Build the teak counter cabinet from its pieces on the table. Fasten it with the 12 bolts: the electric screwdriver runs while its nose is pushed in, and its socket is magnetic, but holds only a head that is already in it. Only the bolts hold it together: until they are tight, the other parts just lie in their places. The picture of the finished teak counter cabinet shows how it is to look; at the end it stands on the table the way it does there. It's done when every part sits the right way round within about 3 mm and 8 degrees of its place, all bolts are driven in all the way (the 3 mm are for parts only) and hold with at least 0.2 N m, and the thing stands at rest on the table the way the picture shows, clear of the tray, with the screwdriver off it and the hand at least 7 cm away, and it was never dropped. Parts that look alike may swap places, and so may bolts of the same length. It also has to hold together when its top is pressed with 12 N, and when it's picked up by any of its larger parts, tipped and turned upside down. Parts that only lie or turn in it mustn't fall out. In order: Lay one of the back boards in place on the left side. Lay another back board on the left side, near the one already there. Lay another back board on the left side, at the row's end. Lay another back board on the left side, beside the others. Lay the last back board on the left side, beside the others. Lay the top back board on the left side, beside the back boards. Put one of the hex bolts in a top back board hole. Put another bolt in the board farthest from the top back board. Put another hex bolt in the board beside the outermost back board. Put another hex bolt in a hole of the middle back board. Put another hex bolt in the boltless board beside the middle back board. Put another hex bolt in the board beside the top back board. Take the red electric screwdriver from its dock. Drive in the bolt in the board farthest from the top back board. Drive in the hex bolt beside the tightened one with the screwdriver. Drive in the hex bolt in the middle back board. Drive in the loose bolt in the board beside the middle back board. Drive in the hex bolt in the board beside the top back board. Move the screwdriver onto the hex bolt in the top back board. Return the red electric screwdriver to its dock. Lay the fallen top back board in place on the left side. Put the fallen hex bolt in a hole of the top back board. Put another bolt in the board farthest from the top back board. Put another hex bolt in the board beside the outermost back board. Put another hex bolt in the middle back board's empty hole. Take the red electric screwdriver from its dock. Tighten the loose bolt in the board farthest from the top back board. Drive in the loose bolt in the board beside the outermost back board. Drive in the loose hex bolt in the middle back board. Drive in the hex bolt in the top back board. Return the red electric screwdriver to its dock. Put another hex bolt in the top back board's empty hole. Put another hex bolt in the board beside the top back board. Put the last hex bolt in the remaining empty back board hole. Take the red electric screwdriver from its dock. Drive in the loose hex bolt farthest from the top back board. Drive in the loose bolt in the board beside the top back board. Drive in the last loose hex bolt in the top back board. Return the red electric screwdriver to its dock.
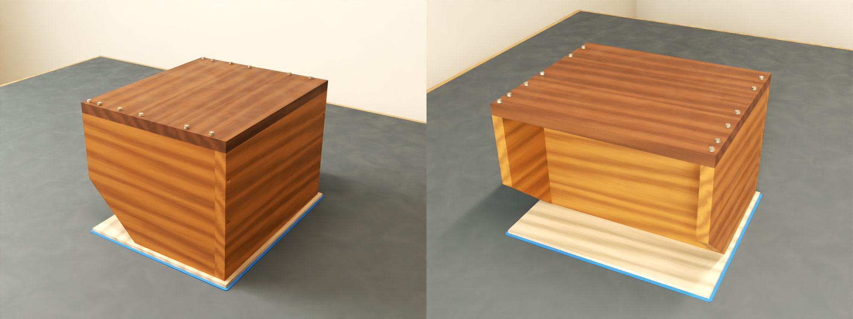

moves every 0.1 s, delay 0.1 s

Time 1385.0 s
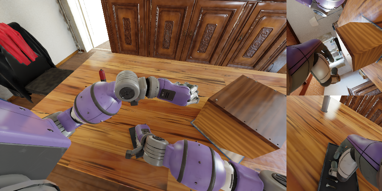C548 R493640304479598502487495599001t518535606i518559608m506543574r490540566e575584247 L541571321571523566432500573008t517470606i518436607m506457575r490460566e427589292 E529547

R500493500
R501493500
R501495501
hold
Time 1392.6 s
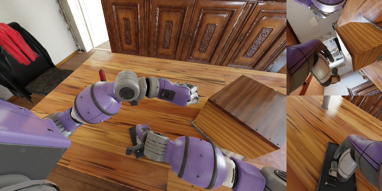C548 R494639302479598495487503599001t518535606i518559608m506543574r490540566e576582249 L541571321571523566432500573008t517470606i518436607m506457575r490460566e427589292 E529547

R500504500
hold
hold
hold
R500502500
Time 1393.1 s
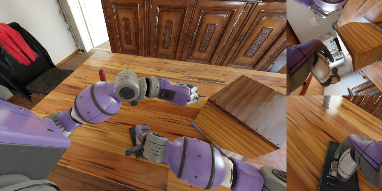C548 R493641302479598495487502599001t518535606i519559607m506543574r490540566e575582249 L541571321571523566432500573008t517470606i518436607m506457575r490460566e427589292 E529547

hold
Rt500498500i499501501
Rt500501500i500498500r500500499
Rt500501499m500500497r500500497
hold
Rt500502500m500500497r500500497
Ri500499500m500500497r500500497
Rr500501498
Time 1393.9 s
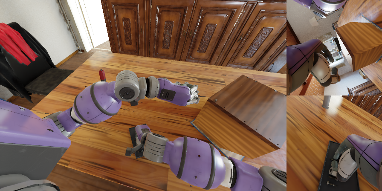C548 R493641302479598495487502599000t518536605i519557607m506543570r490540562e575582249 L541571321571523566432500573008t517470606i518436607m506457575r490460566e427589292 E529547

R500500500t500501500i500499500m500501498r500501498
Ri500499500r500501499
Rm500501499
Rt500501500i500499500
hold
R500497500t500501500i500499500
Rt500501500
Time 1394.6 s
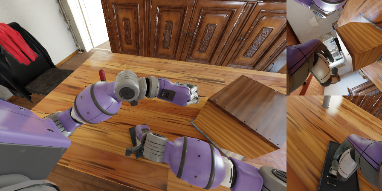C548 R493641302479598495487502599000t518538605i519555607m506544567r490541560e575582249 L541571321571523566432500573008t517470606i518436607m506457575r490460566e427589292 E529547

R500502500i500499500
Rt500501500i500499500
hold
R500497500t500501500i500499500
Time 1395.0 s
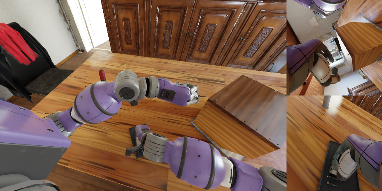C548 R493641302479598495487502599000t518539605i519554607m507544567r490541560e575582249 L541571321571523566432500573008t517470606i518436607m506457575r490460566e427589292 E529547

hold
R500502500t500501500i500499500
hold
R500501500i500499500
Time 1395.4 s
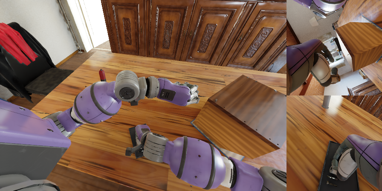C548 R493641302479598495487502599000t518540605i519554607m507544567r490541560e575582249 L541571321571523566432500573008t517470606i518436607m506457575r490460566e427589292 E529547

hold
Rt500501500i500498500
hold
hold
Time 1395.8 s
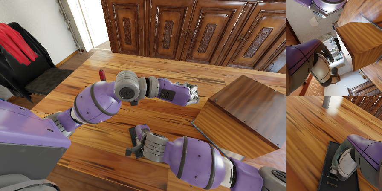C548 R493641302479598495487502599000t518540606i519553607m507544567r490541560e575582249 L541571321571523566432500573008t517470606i518436607m506457575r490460566e427589292 E529547

Rt500502499
hold
hold
hold
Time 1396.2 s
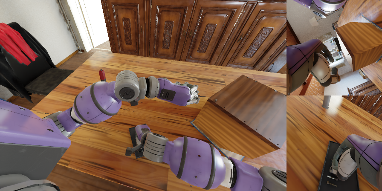C548 R493641302479598495487502599000t518540606i519553607m507544567r490541560e575582249 L541571321571523566432500573008t517470606i518436607m506457575r490460566e427589292 E529547

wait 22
Ri501498499
hold
hold
Ri500498499
hold
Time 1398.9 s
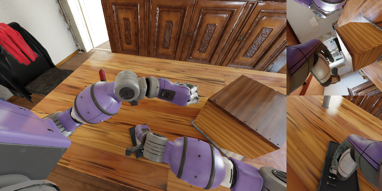C548 R493641302479598495487502599000t518540606i520553607m507544567r490541560e575582249 L541571321571523566432500573008t517470606i518436607m506457575r490460566e427589292 E529547

Rt500501500
hold
hold
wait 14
R500500500
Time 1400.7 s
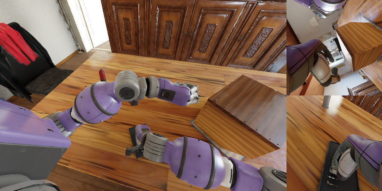C548 R493641302479598495487502599000t518540606i519553607m507544567r490541560e575582249 L541571321571523566432500573008t517470606i518436607m506457575r490460566e427589292 E529547

R500498500
R500496500i500499499m500500501
R500491500r500500501
R500487500m500499502
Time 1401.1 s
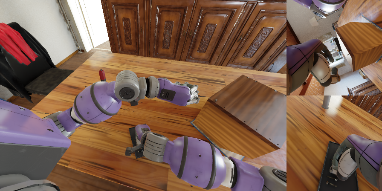C548 R494639302479598495487502599000t518540606i519553607m507544568r490541560e575582249 L541571321571523566432500573008t517470606i518436607m506457575r490460566e427589292 E529547

R499482500
R500480501r500500501e503491507
R500483501t500500501
R500489500
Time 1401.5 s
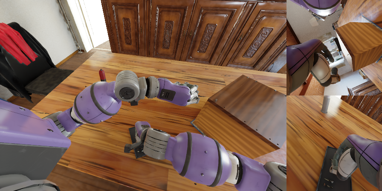C548 R493632302479598495487502599000t518540606i519553607m507543569r490541561e577579251 L541571321571523566432500573008t517470606i518436607m506457575r490460566e427589292 E529547

R500495500m500500501
Rt500501500i500499500r500499501
Rt500501499
hold
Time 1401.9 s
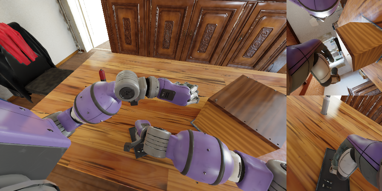C548 R493630302479598495487502599000t518540607i519553607m507543570r490541562e577578252 L541571321571523566432500573008t517470606i518436607m506457575r490460566e427589292 E529547

Rt500501499
hold
hold
hold
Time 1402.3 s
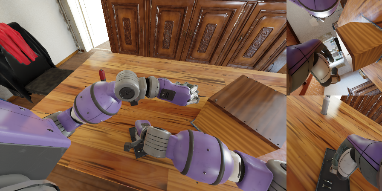C548 R493630302479598495487502599000t518540606i519553607m507543570r490540562e577578252 L541571321571523566432500573008t517470606i518436607m506457575r490460566e427589292 E529547

hold
hold
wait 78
R500498503499498501500t500500499i500501500m500501501r500500501 L498499503497500499500
R500497507498494501500t500497500i500503500m500500502r500500502 L495496508493500497500
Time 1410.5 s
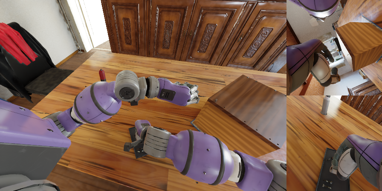C548 R493630302479598495487502599000t518540606i519553607m507543570r490540562e577578252 L541571321571523566432500573008t517470606i518436607m506457575r490460566e427589292 E529547

R500498513496487502500t499495500i499505500r500500503 L491493515487500495500
R500498518495481503500i499505501m500500502r500500503 L487491522481500493500
R501499518497478504500m500500502 L484490526479498492500
R501501515500477505500t500498500m500500502e502477514 L482490526478497493500
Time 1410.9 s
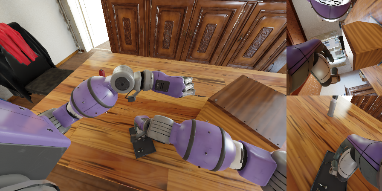C548 R493629307478597486470507595000t517536606i518557607m507543572r490540565e578572256 L537568327573530561433519571008t517470606i518436607m506457575r490460566e423586293 E529547

R500503512503476506500 L481491525477496494500
R500506509505476505500 L480492526477494495500
R500508506508476504500 L478493526477492496500
R499509504510477504500 L476493525477490497500
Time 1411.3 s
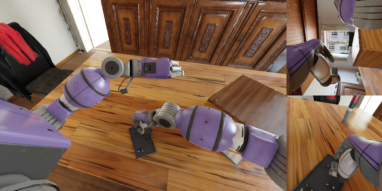C548 R493630312477596481438501578001t517535606i518559608m507543574r490540566e578564261 L529565338573543553432547555008t517470606i518436607m506457575r490460566e420583294 E529547

R499509502509481503500 L474494524478489498500
R499507500508485502500 L475495522480488499500
R500504499505490501500 L474496522480486499500
R501502500502495500500 L472497522480484499500
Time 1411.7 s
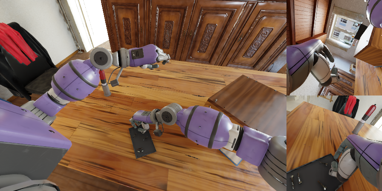C548 R493634314478597488418488556001t517535606i518559608m507543574r490540566e576568260 L518563349566558547427564525008t517470606i518436607m506457575r490460566e413578294 E529547

R500501500 L470498521480482499500
L469499521481481499500e484487495
L469500520482480499500
L468500519483479499500
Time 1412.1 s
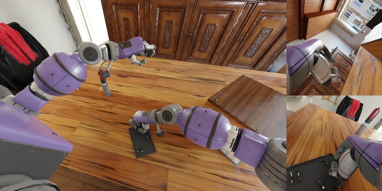C548 R493634314478597489416487553001t517535606i518559608m507543574r490540566e576568260 L504562358556571543427567486008t517470606i518436607m506457575r490460566e405571292 E529547

L468500518484478499500
L468502516485477498500
L470503514487478498500
L472503513488480498500
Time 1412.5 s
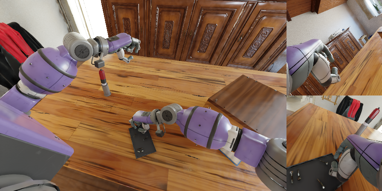C548 R493634314478597489416487553001t517535606i518559608m507543574r490540566e576568260 L490563366544580541440560447008t517470606i518436607m506457575r490460566e402570290 E529547

L478502510491484498500
L485502507494488499500
L493501504497493500500
L497500502
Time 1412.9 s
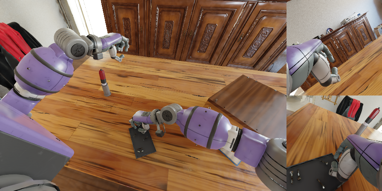C548 R493634314478597488416487553001t517535606i518559608m507543574r490540566e576568260 L479564370537584539457553427008t517470606i518436607m506457575r490460566e403572288 E529547

hold
hold
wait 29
R500501499
R499502497
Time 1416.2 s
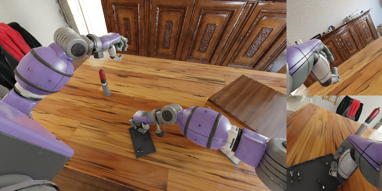C548 R493634314478597489416487553001t517535606i518559608m507543574r490540566e576568260 L479564371536585539459552425008t517470606i518436607m506457575r490460566e403572289 E529547

R497504495500501500500
R494507491500502500500
R493509489501502500500
R495509491501502500500
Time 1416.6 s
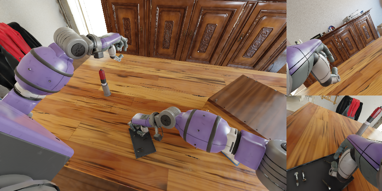C548 R491637311478597489417487554001t517535606i518559608m507543574r490540566e576569259 L479564371536585539459552425008t517470606i518436607m506457575r490460566e403572289 E529547

R498507495
R499506498e498500500
R500506500 Le503503500
R500504500
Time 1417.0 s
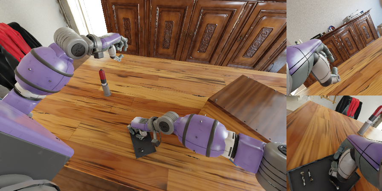C548 R490640309478597490418487555001t517535606i518559608m507543574r490540566e575571259 L479565371536585539459552425008t517470606i518436607m506457575r490460566e404573289 E529547

R499503499
Rt500500501
hold
Rt500499502
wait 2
Rt500500502i500497500
Rt500503501i501495500
Ri501494500
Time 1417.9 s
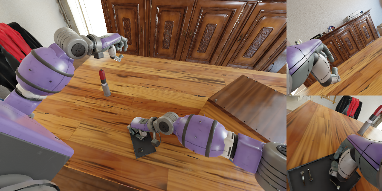C548 R490640309478597490418487555000t517536605i518559608m507543574r490540566e575571259 L479564371536585539459552425008t517470606i518436607m506457575r490460566e404573289 E529547

Rt500503501i501494500
R500502500i500496499
Rt500496501i500499499
Rt500499499i500498498m500500499r500500499
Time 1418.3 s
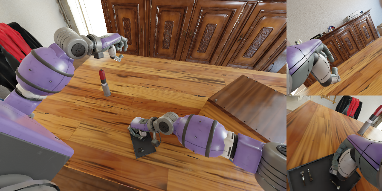C548 R490640309478597490418487555000t518539606i519552609m507543574r490540566e575571259 L479564371536585539459552425008t517470606i518436607m506457575r490460566e404573289 E529547

Rm500500497r500500497
Ri501497499
Rt500501500m500500497r500500497
Rm500500497r500500497
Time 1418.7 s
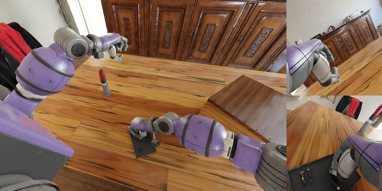C548 R490641309478597490418487555000t518538605i519551607m507543571r490540564e575571259 L479564371536585539459552425008t517470606i518436607m506457575r490460566e404573289 E529547

hold
Rm500501498r500501498
hold
Rr500501499
Rt500501500i500499499
R500499499i500499500
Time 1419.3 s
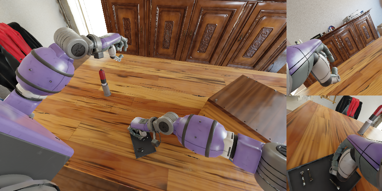C548 R490641309478597490418487555000t518538605i520551607m507544568r490541560e575571259 L479564371536585539459552425008t517470606i518436607m506457575r490460566e404573289 E529547

R500495499t500500501r500500501
R500490500t500501500m500500501
R500485501
R500482501r500499501
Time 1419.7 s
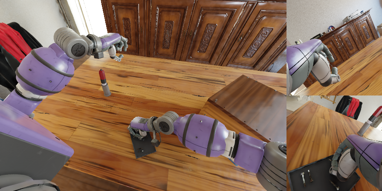C548 R490638309478597490418487555000t518538606i520551608m507544568r490542561e576570259 L479564371536585539459552425008t517470606i518436607m506457575r490460566e404573289 E529547

R500482500m500499501
R500485499
R500490500r500500501
R500495500m500500501
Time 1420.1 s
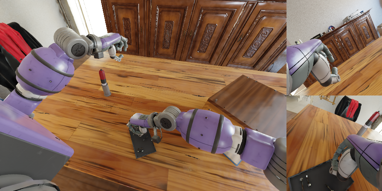C548 R490631309478597490418487555000t518538606i520551608m507543569r490541562e578566260 L479564371536585539459552425008t517470606i518436607m506457575r490460566e404573289 E529547

hold
hold
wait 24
Lt500497500i500502500
R500498500 L502500500501501500500t500499500i500501500m500500499
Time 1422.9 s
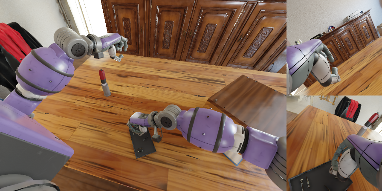C548 R490630309478597490418487555000t518538606i520551608m507543570r490541562e579565260 L479564371536585539459552425008t517470606i518436607m506457575r490460566e404573289 E529547

R501496500502499500500 L505500499r500500499
R502493501504498501500e505494500 L507500499503502500500m500500498
R503489502505498501500 L510500499505503501500
R506486503506498501500 L515500498507505501500r500500499
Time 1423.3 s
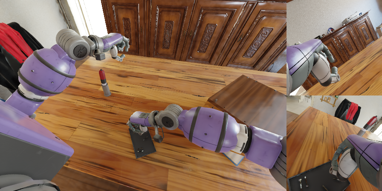C548 R491627309477597493417484553000t518538606i520551608m507543570r490541562e580564260 L481564371537583541457555428007t517468606i518437607m507457573r490460565e404573289 E529547

R508483503509498501500 L519499498509506501500t500499500m500500499
R511480505511497500500 L524499497510507502500i500501500
R514478506512497500500 L528499496512508503500
R517477506513497500500 L529500496513509503500
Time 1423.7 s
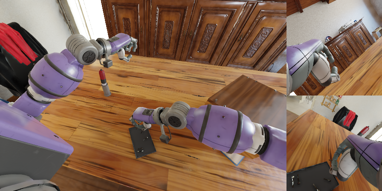C548 R495619312477597506415477547000t518538606i520551608m507543570r490541562e585561258 L490564370539578549449562441006t517468606i518438607m507457572r490460564e407575290 E529547

R519477507514498499500 L530500496513509503500
R522478508514499498500 L531500496514510504500
R524479508514499497500 L532501496514510505500
R528479508515500496500 L534502495514511506500
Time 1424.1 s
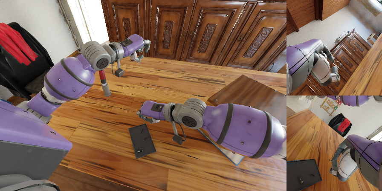C548 R504609315478594526413469539000t518538606i520551608m507543570r490541562e593557253 L504564368542570559438569463005t517468606i518438608m507457572r490460564e412578293 E529547

R530480507515501496500 L533501494513511506500
R530483506514501495500 L530501494512510506500
R530483506514501494500 L530502495512510507500
R532484505514502493500 L530502494511510508500
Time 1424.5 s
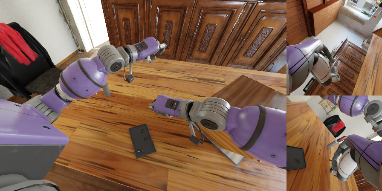C548 R517601319485587547411467533000t518538606i520551608m507543570r490541562e601554245 L518564366545562565427567487005t517468606i518438608m507457572r490460564e417577298 E529547

R535484505514503493500 L531502493511510508500
R536484504514503492500 L531502492511511509500
R536484503514503491500 L530503492511511510500
R534485501513503491500 L528503492510511509500
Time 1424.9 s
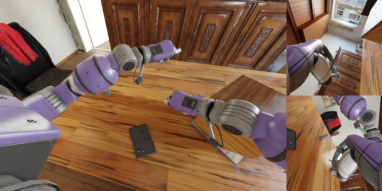C548 R533593322497576565409471530000t518538606i520551608m507543570r490541562e608552235 L532565363547556568418557510005t517468606i518438608m507457572r490460564e423573305 E529547

R533486500513504491500 L527503492509511509500
R534486499513504491500 L528502492508511510500
R534487498512505490500 L528503492508511511500
R532487497511505490500 L526503492508511510500
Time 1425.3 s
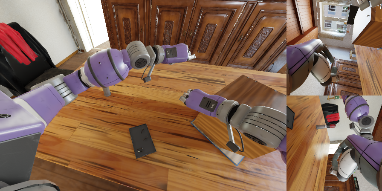C548 R548586322511561578407478530000t518538606i520551608m507543570r490541562e612552223 L545566360550554568414541530005t517468606i518438608m507457572r490460564e431567313 E529547

R530487495510504491500 L525504491507511510500
R530486494510505490500 L526504490507512511500
R530486493510505489500 L527505490507513511500
R529486493509505489500 L527504490506513511500
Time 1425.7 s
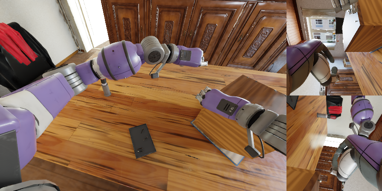C548 R562579320525546585407487534000t518538606i520551608m507543570r490541562e615552212 L556568356553554565416523549005t517468606i518438608m507457572r490460564e440560319 E529547

R526487492509505490500 L527504490506513512500
R522489493508504492500 L525504490505513511500
R518491494506504493500 L523504490505512510500
R514492496504503494500 L522505490505513511500
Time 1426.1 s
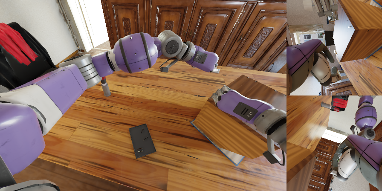C548 R573573317536531588408496539000t518538606i520551608m507543570r490541562e616552203 L568570351556558559425504566005t517468606i518438608m507457572r490460564e453554322 E529547

R511494497503503496500 L522505490504514511500
R508496497503502497500 L524505489503514511500
R505498498502501498500 L524506489503514511500
R503499499 L522506490503514511500
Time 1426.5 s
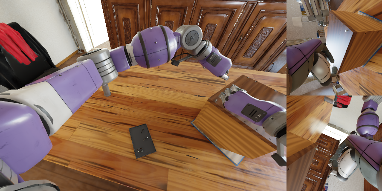C548 R578571316541524588409499542000t518538606i520551608m507543570r490541562e616552199 L578573346557564551441489580005t517468606i518438608m507457572r490460564e467550323 E529547

L520506490503513510500
L519505490503512509500
L518504490502512509500
L516504491501511508500
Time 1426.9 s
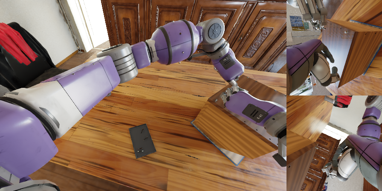C548 R578571316541524588409500542000t518538606i520551608m507543570r490541562e616552198 L587575341557571542461478589005t517468606i518438608m507457572r490460564e483545320 E529547

L512503493501509506500
L510503495501507505500
L508502496501505503500
L505502497501504502500
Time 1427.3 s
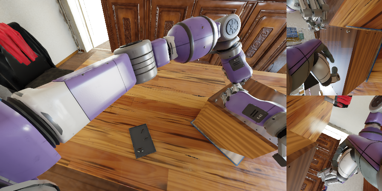C548 R578571316541524588409499542000t518538606i520551608m507543570r490541562e616552198 L592577338556575536476474593005t517468606i518438608m507457572r490460564e496541314 E529547

L503500498500502502500
hold
hold
hold
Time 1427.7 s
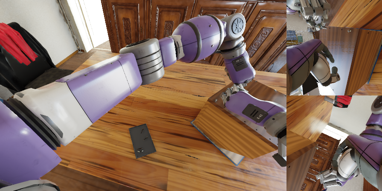C548 R578571316541524588409499542000t518538606i520551608m507543570r490541562e616552198 L593577337555576534479473594005t517468606i518438608m507457572r490460564e501539311 E529547

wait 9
E496502
E477506
E449513
E427519
